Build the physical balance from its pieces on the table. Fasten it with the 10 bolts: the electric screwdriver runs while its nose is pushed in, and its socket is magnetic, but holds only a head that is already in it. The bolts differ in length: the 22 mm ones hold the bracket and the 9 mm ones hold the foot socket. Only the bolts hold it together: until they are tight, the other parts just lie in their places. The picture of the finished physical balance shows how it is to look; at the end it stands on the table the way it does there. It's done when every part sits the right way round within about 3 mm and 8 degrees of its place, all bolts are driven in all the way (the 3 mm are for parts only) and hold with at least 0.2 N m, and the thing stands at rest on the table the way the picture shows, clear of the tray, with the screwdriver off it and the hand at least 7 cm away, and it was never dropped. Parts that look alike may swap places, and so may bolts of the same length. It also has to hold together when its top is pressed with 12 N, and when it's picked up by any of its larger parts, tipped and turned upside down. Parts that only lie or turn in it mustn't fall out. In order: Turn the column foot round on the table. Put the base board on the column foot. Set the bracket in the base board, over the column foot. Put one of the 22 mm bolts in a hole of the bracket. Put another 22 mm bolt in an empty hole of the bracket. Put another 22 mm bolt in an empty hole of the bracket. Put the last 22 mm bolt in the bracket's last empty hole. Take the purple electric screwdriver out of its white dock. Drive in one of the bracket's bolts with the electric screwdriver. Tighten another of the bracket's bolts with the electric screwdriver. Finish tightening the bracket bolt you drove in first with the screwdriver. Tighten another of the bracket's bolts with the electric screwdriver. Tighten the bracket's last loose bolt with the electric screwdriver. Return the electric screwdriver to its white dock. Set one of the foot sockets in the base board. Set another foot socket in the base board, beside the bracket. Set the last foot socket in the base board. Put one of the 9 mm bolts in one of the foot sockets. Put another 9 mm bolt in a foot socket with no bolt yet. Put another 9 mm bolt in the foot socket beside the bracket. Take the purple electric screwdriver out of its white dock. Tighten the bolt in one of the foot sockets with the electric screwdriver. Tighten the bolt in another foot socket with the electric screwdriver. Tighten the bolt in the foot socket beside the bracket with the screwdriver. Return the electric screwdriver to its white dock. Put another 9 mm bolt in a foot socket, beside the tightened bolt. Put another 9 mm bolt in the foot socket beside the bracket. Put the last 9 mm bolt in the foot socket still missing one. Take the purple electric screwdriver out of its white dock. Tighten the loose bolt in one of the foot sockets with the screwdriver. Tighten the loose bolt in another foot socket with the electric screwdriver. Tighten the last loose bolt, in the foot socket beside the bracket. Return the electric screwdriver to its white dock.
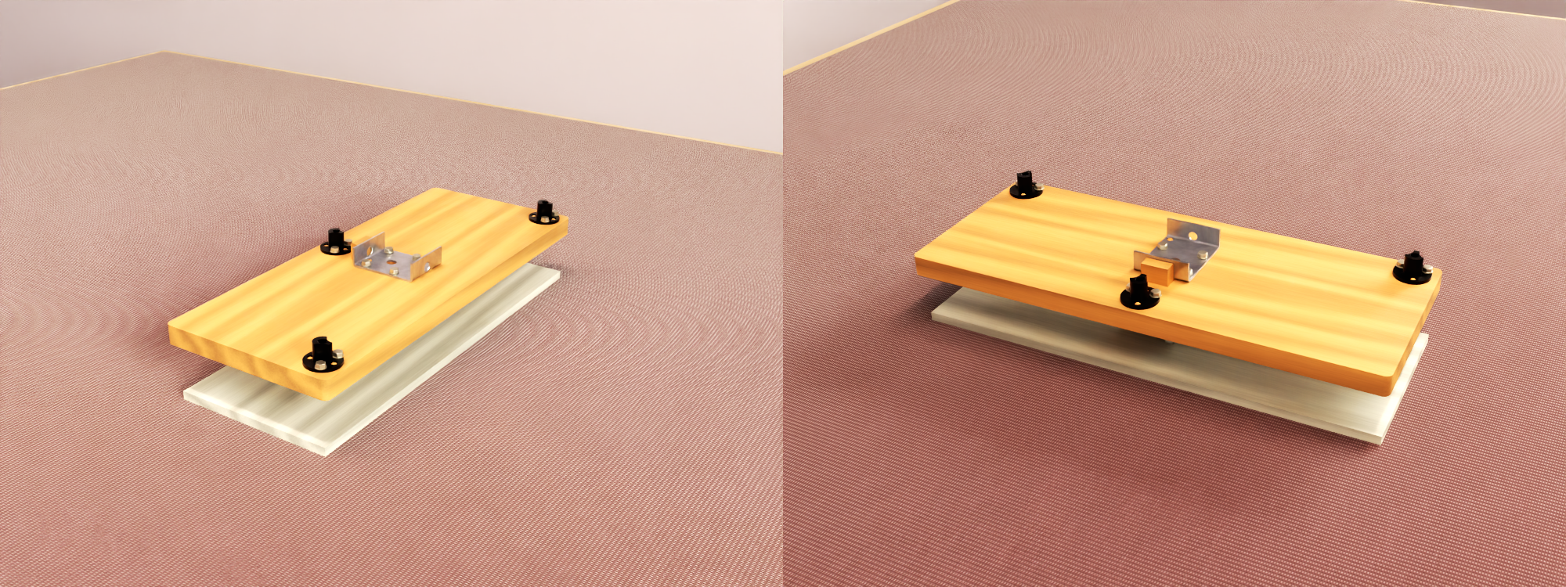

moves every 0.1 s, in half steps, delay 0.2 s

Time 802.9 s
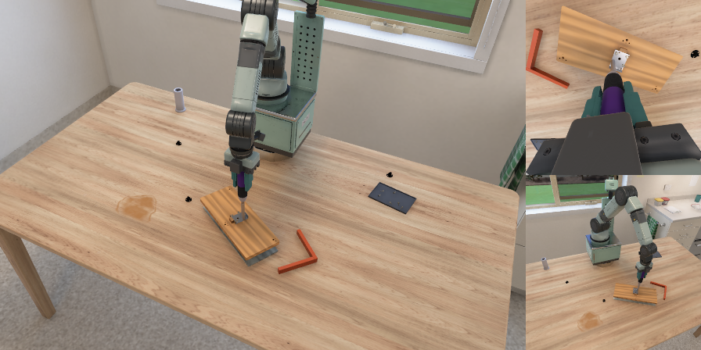C542 R486740508500600499410500544031e498626567

R480504504498500485500
R472504507496500478500
R465508509496500472500
R462510512494500471500
R464512510493500469500
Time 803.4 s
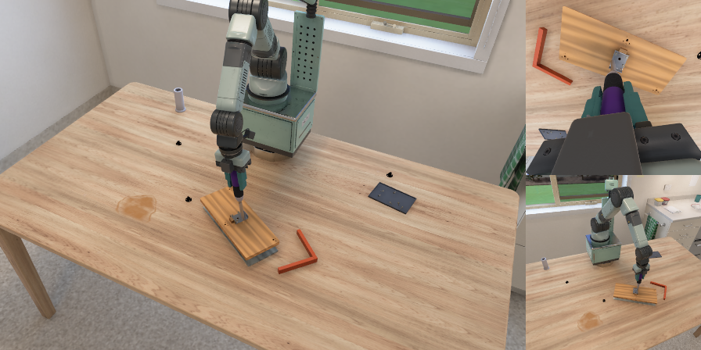C542 R481740509513599497411513544031e490626568

R465514509494500471500
R469514507496498475500
R475512507495498476500
R482508505496500483500
R489502503498500490500
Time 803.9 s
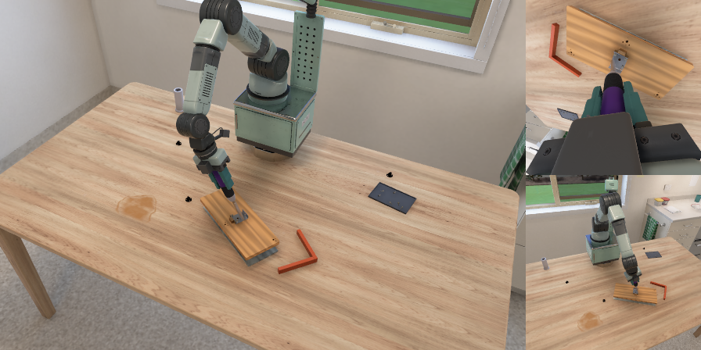C542 R471743511538592492418538542031e470631571

R494496503
R496488502
R496484502
R494484500
R494488500
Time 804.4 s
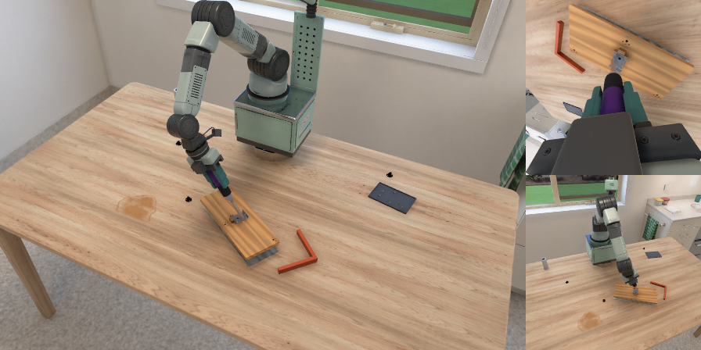C542 R469742512544589491420544542031e464634573

R497492500
hold
hold
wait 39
R500494500
R503482500502500504500
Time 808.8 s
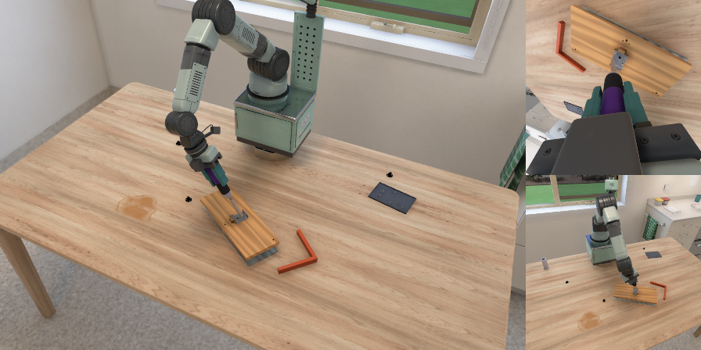C542 R468740512544589491420544542031e464633574

R507474498503502511500
R514472497507502522500
R518476498507502531500
R521482498509502535500
R521488498509502535500
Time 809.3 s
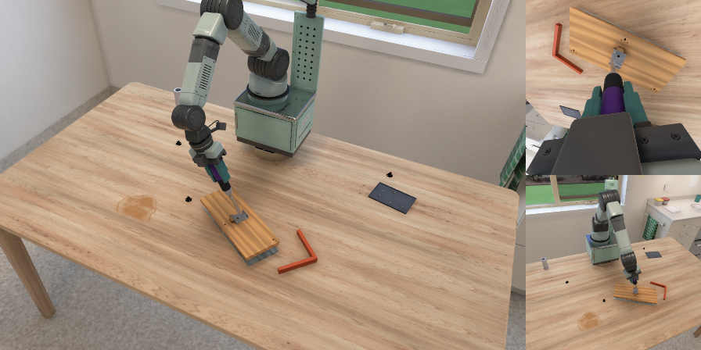C542 R470736512534594493416533544031e470629574

R522494496507502534500
R521500498506502529500
R515508498504500522500
R508512497503500514500
R504514498
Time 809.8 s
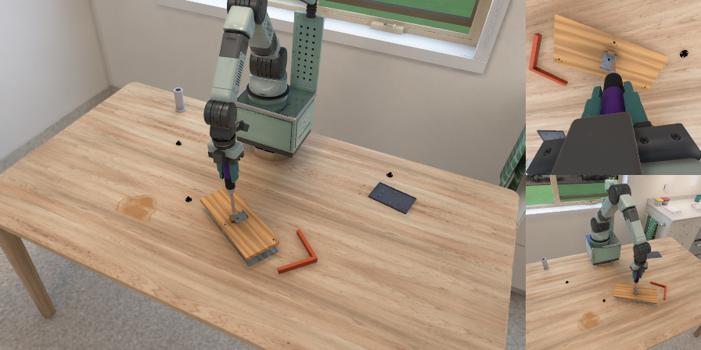C542 R476734511505600499412505547031e489623572

R501512501
hold
hold
hold
hold
